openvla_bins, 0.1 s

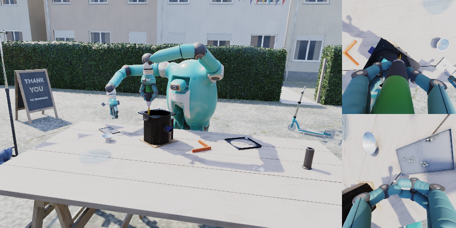R -398 34 1720, 21 96 -16, -46 24 86, 0, tips 0 -5 128, 12 5 129, -12 5 129. L -138 -96 1465, -1 97 24, -96 -8 28, 26, tips 0 21 144, 12 -23 146, -12 -22 146. Base. Camera 587, 3 -97 -26

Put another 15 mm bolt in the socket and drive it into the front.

144 118 124 106 117 122 0 128 128 128 128 128 128 128 128 128 128 128 128 128 128 128 23 128 128 128 128 128 128 128 128 128 128 128 128
